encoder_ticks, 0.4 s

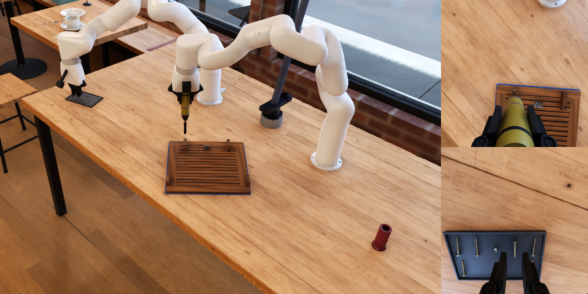R joints -34 43 -9 86 5 53 -63, 520 -748 48, -5 -1 -100, 32 -95 0, 20. L joints 40 21 11 91 12 66 95, 401 -146 229, -17 -19 -97, -76 65 1, 33. Camera 1456 942 1137, -61 -52 -60, -68 73 6
1657,2532,1943,3031,2101,2648,1330,20,2499,2288,2176,3088,2182,2801,3130,33

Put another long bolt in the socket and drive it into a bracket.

1656,2532,1943,3031,2101,2648,1330,21,2499,2286,2176,3097,2183,2794,3127,0
